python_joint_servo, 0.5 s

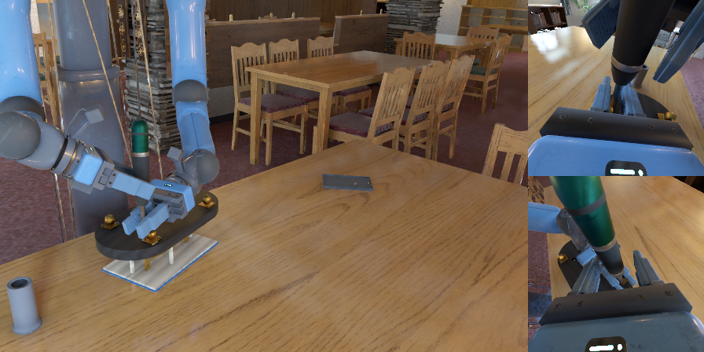R joints 11 9 97 61 -99 100, 514 -106 217, 15 84 -51, 99 -14 6, 60. L joints -23 5 76 80 -40 90, 526 -125 139, 44 -87 -22, -90 -44 -4, 22. Torso joints 724. Base. Camera 1291 -403 573, -74 55 -38, 58 81 3
right.servo_j([0.196, 0.162, 1.700, 1.059, -1.736, 1.745])
right.gripper.move(0.060)
left.servo_j([-0.405, 0.091, 1.333, 1.393, -0.690, 1.563])
left.gripper.move(0.022)
torso.move(0.724)
base.move(0.000, 0.000, 0.000)

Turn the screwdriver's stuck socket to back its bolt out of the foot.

right.servo_j([0.209, 0.159, 1.682, 1.087, -1.731, 1.726])
left.servo_j([-0.312, 0.241, 1.158, 1.373, -1.082, 1.452])
base.move(0.000, 0.000, 0.001)
